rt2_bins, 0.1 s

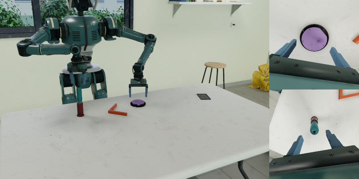R 422 -136 990, 0 0 -100, 64 77 0, 70. L 405 292 830, -1 1 -100, -36 -93 0, 104. Base. Camera 1933 -463 1491, -85 40 -34, 42 91 1

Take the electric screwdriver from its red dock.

0 128 128 125 128 128 128 93 128 128 128 128 128 128 14 128 128 128
